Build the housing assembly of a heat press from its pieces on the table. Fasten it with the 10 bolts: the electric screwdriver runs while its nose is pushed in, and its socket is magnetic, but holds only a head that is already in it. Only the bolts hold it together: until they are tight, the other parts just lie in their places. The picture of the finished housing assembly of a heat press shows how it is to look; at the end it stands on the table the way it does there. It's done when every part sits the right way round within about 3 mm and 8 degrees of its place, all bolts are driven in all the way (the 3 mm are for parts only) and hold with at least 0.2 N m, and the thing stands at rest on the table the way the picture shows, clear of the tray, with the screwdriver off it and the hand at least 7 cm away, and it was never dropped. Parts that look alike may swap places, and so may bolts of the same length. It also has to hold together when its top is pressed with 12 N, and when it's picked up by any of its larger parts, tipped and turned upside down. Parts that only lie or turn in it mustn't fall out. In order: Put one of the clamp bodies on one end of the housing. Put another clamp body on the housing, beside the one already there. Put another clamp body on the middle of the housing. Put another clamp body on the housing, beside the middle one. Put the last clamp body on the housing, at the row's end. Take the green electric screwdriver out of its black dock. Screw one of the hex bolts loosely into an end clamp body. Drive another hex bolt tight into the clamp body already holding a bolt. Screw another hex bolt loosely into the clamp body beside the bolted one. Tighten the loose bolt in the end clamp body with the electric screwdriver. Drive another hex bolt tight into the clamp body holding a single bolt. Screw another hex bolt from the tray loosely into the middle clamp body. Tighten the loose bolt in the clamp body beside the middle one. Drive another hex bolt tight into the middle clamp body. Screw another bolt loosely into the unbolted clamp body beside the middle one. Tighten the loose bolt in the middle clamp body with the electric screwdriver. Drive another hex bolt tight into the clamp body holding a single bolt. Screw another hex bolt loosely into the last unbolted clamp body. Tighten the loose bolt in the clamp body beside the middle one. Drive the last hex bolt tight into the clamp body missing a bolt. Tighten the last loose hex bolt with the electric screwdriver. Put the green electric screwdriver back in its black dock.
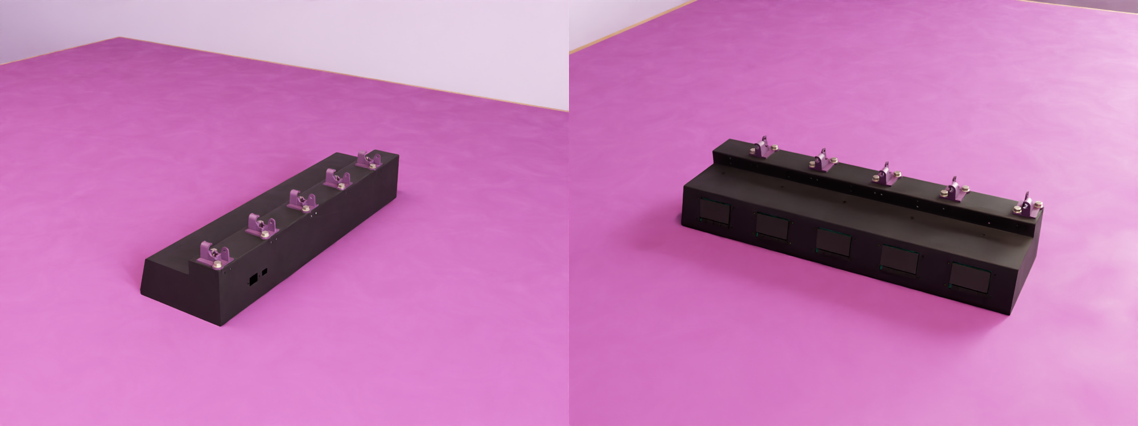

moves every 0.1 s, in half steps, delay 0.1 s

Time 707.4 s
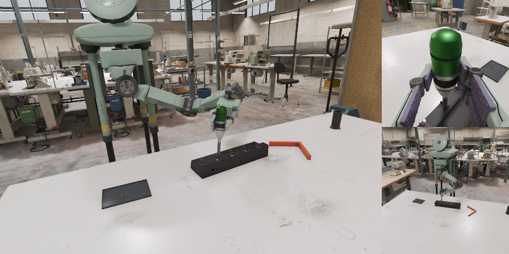C520 R523560423462525411407493537036e495575546

hold
hold
R500500500
hold
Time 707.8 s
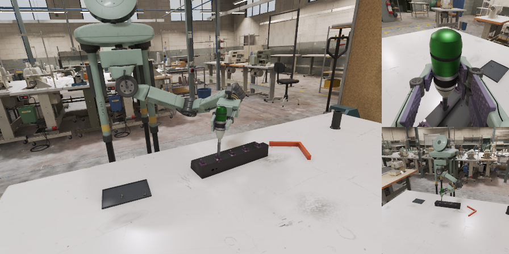C520 R523560423462525411407493537036e495575546

R510502499501502510500
R522504499501502522500
R528504500501500526500
R528504498502498528500
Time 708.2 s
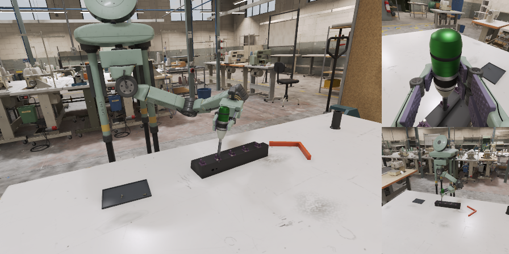C520 R525560423459522411409486538036e495575544

R526504499501498526500
R524504499501500524500
R520502499501500520500
R516496500502498512500
